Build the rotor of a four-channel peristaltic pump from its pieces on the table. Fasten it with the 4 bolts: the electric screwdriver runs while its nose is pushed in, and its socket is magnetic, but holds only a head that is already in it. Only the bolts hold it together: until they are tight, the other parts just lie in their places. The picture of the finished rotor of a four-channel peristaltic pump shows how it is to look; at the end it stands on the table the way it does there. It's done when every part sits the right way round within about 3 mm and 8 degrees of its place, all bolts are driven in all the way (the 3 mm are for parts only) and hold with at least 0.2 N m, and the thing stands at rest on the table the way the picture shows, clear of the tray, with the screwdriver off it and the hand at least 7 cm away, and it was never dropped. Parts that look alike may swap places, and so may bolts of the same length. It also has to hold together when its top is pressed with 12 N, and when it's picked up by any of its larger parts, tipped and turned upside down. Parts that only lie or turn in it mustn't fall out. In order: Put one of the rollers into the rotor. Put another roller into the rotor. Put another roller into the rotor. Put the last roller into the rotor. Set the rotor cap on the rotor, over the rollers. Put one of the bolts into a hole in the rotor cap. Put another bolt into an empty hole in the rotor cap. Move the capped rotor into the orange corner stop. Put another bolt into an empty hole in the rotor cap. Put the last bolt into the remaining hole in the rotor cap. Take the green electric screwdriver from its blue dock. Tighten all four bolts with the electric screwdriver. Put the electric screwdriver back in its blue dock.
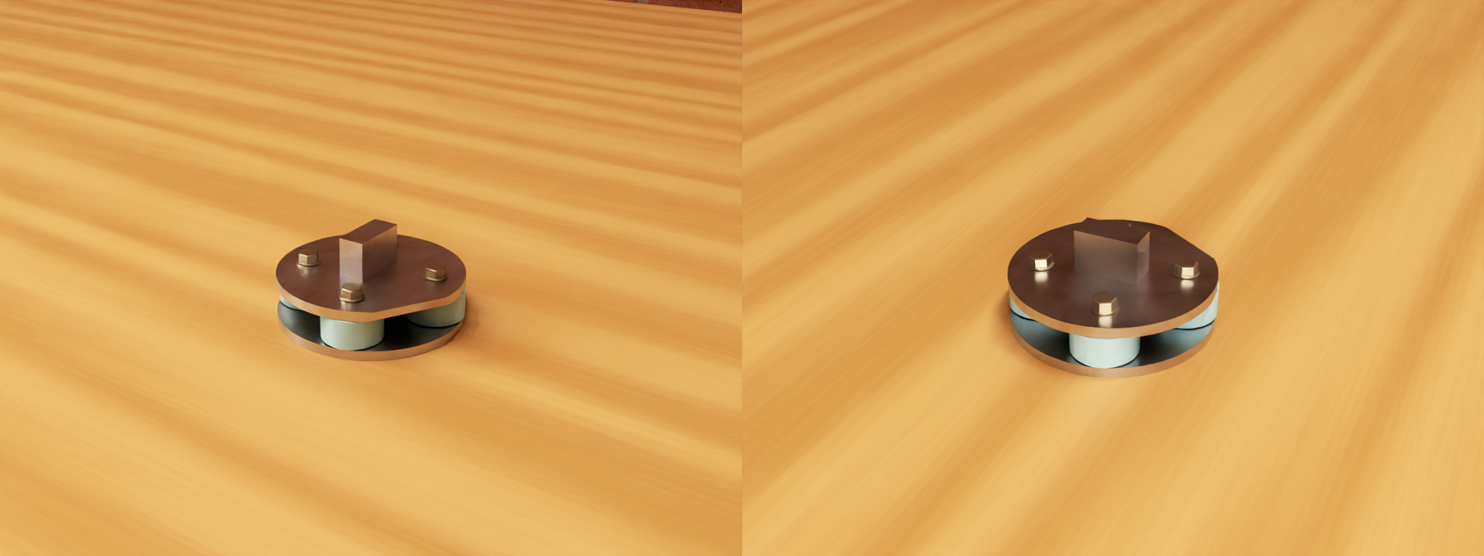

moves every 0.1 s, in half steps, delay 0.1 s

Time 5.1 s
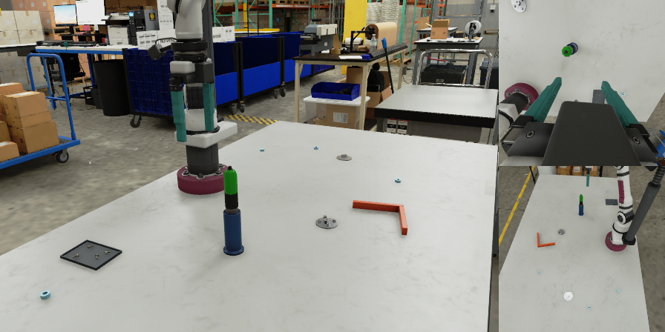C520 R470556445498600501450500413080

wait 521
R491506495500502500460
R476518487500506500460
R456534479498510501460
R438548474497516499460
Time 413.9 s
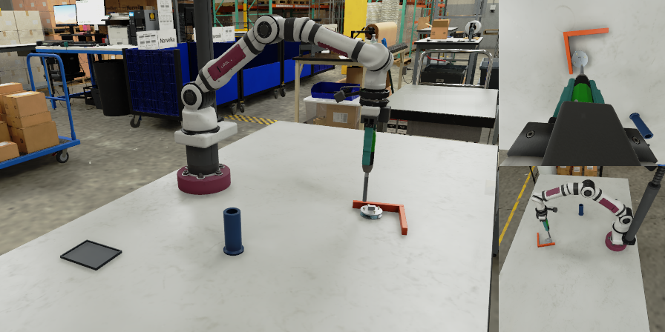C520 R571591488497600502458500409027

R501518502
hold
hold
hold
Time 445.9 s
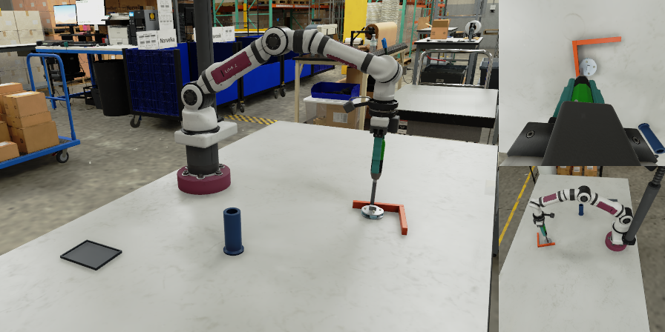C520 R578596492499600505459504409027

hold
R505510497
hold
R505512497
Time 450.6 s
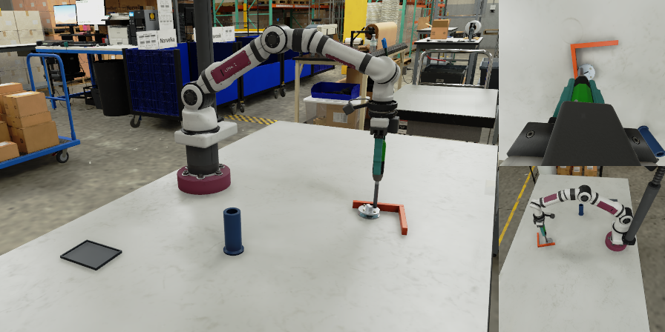C520 R579596491501600502459502409027

R479508494507500483500
R472508489513500476500
R467510487515500475500
R466512485516500474500
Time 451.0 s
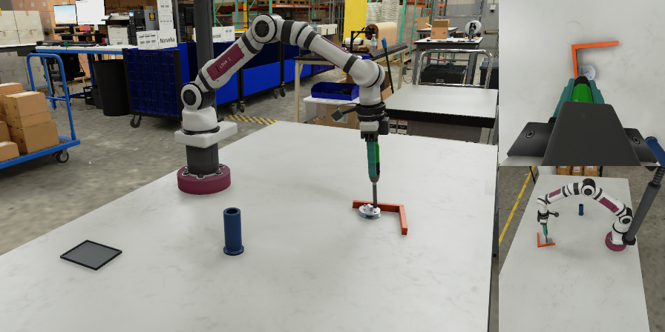C520 R576597490516598508460514409027

R466514485514500478500
R470516488510500484500
R477510494506498495500
R486504498
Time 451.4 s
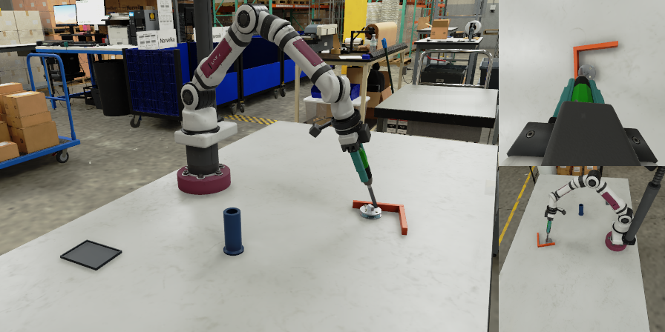C520 R570598487539590519465533412027

R493498504497500508500
R499492507
R502484508498498505500
R505476506498498505500
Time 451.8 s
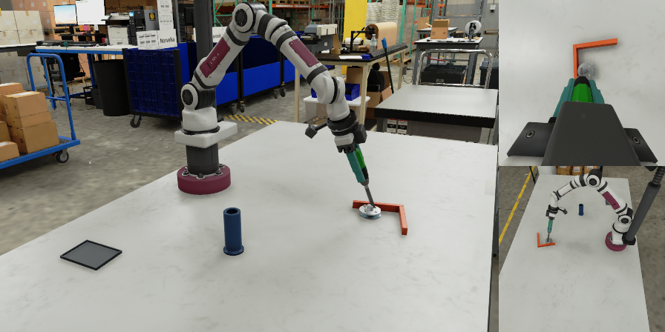C520 R569598487538591519465533412027

R507472510495500513500
R510466515488500521500
R511466519485500532500
R516468523480500541500
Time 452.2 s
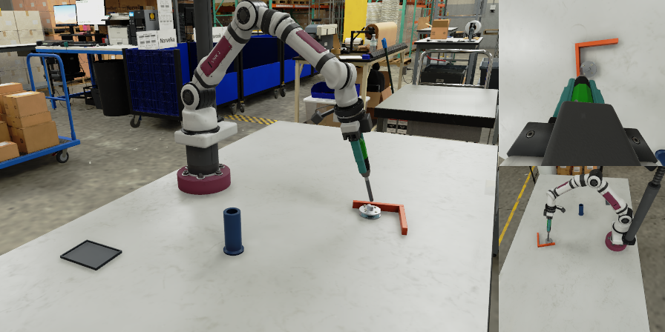C520 R570592489528595514463525411027

R514476520480500537500
R510484515484502526500
R504492509492502515500
R502498504
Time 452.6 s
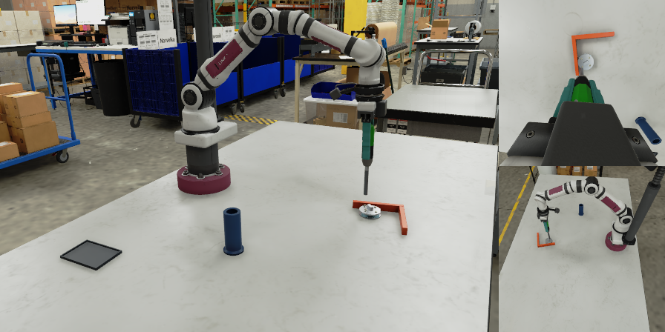C520 R572586493503600501458502409027

hold
hold
hold
hold
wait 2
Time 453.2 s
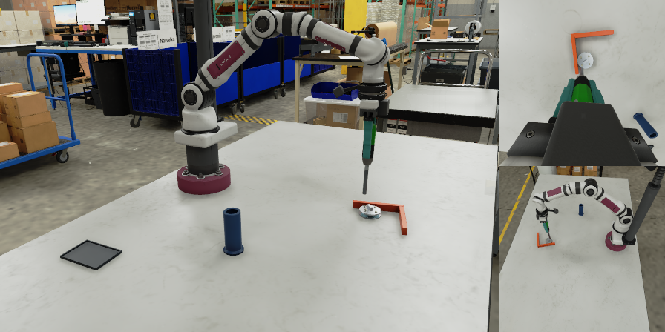C520 R572586493500600500458500409027

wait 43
R502514499
R505544497
R505556497
R502534499
hold
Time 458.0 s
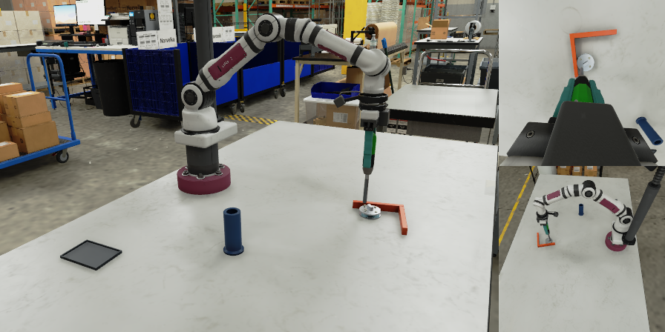C520 R573594493500600500458500409027

hold
hold
hold
hold
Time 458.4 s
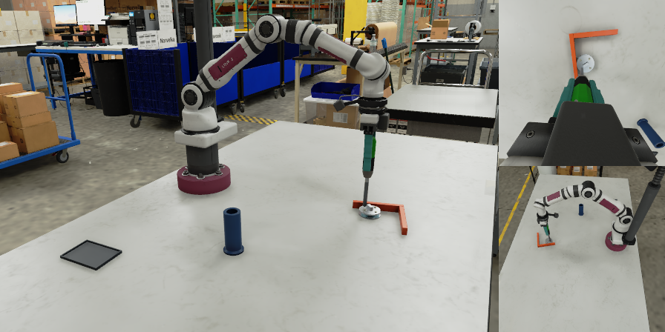C520 R573595493500600500458500409027

hold
hold
hold
hold
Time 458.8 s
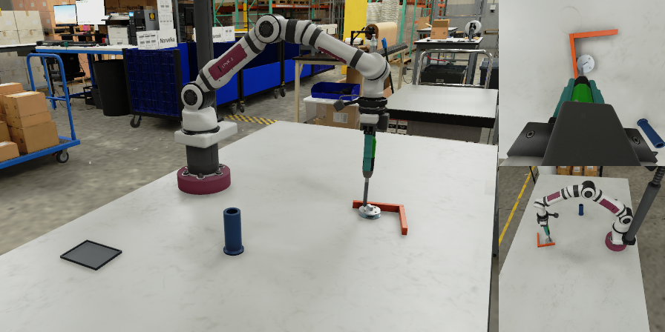C520 R573595493500600500458500409027

R500504500
R498506501499498498500
R498508501
R500508500
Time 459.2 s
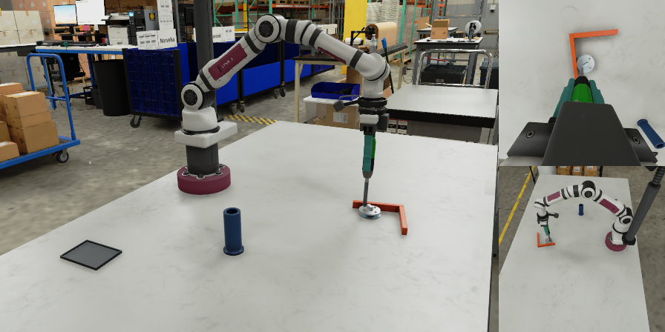C520 R573595493501600500459500409027

hold
R500508500
R502508499
R504508498
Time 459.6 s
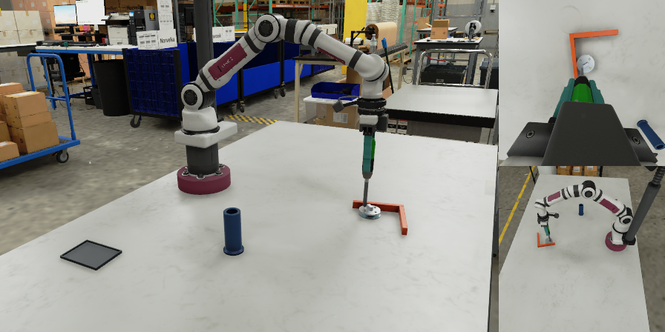C520 R573595493501600500459500409027

R507508496
R507508496
R509508496500500496500
R511508495
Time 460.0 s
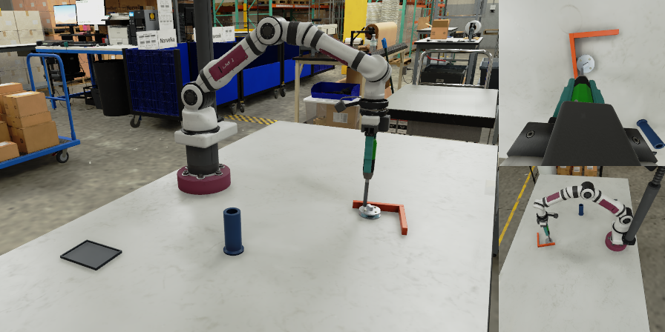C520 R573596493499600500459500409027

R513508496499500494500
R515508495500500491500
R513508494
R510508493502500495500
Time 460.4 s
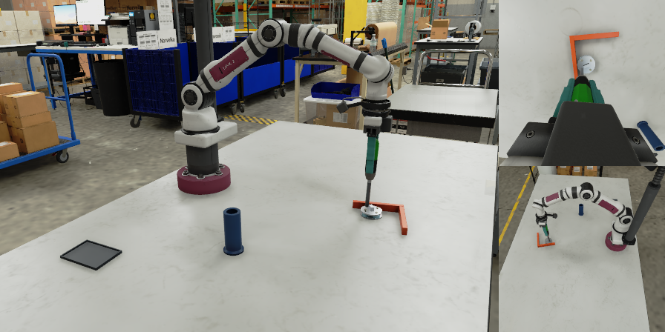C520 R575596492499600502459501409027

R510508493
R510510493
R510510493500500491500
R508510494
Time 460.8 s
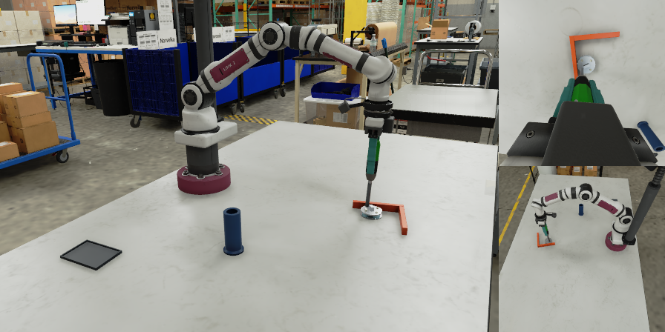C520 R575596492498600504459503409027

hold
R509510496
hold
hold
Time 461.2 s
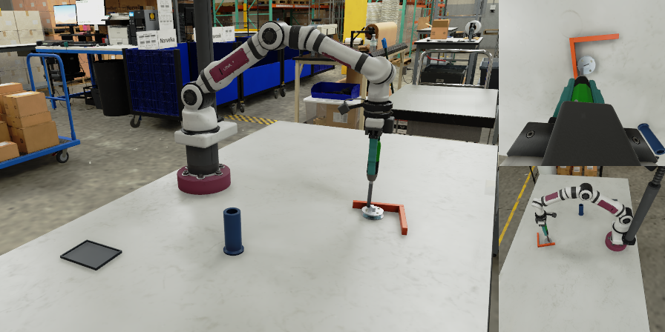C520 R575596491500600504459504409027

R504510498
hold
hold
hold
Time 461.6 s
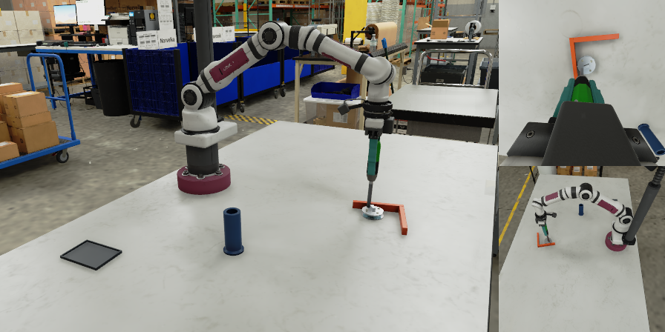C520 R575596491501600504459504409027

hold
hold
hold
hold
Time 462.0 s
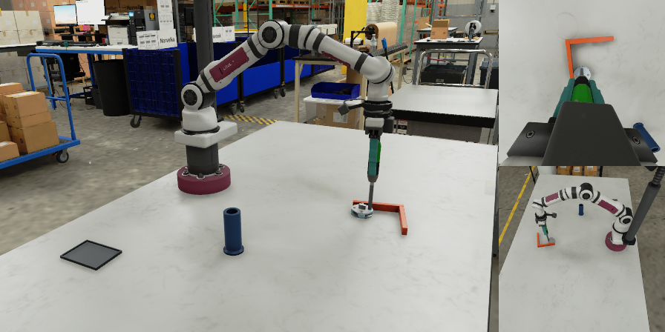C520 R575596489500600498460498408027

hold
hold
hold
hold
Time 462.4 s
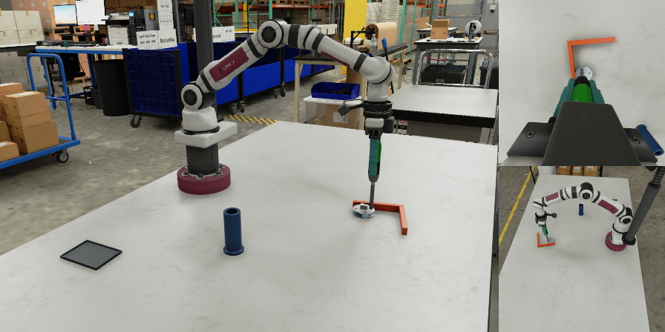C520 R576596490502600500459501409027

hold
hold
hold
hold
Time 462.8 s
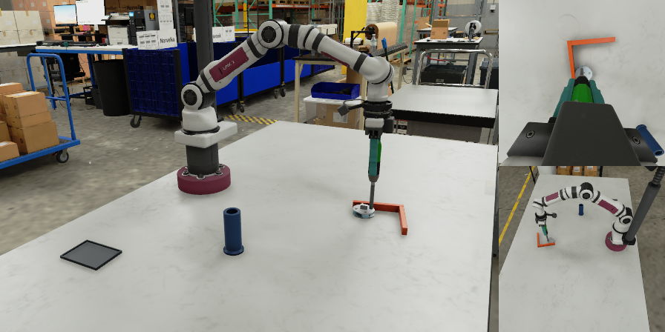C520 R576596490502600500459501409027

hold
hold
hold
hold
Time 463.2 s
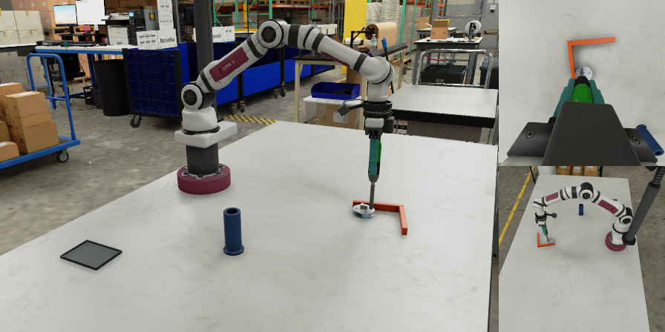C520 R576596490502600500459501409027

hold
hold
hold
hold
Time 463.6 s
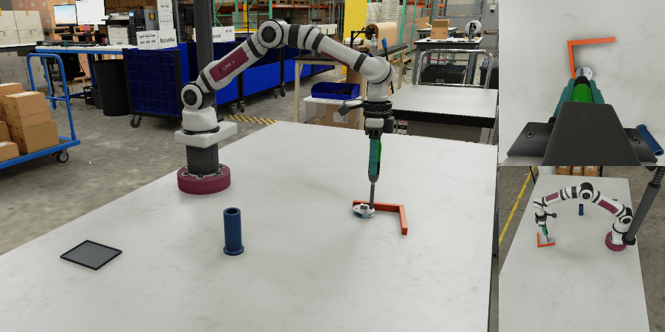C520 R576596490502600500459501409027

hold
hold
hold
hold
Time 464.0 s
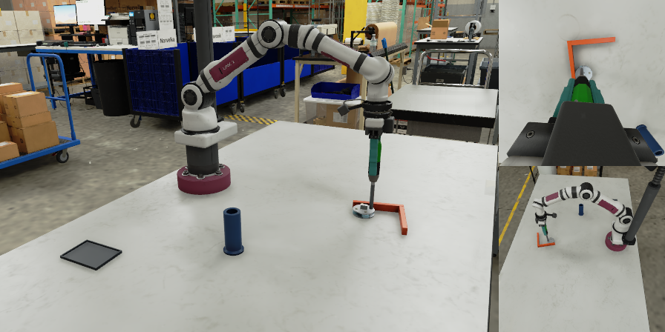C520 R576596490502600500459501409027

hold
hold
hold
hold
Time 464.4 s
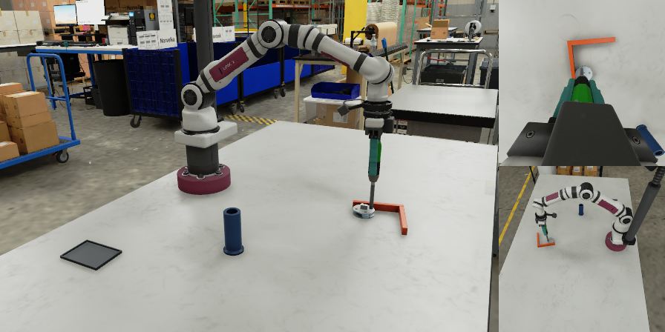C520 R576596490502600500459501409027

hold
hold
hold
hold
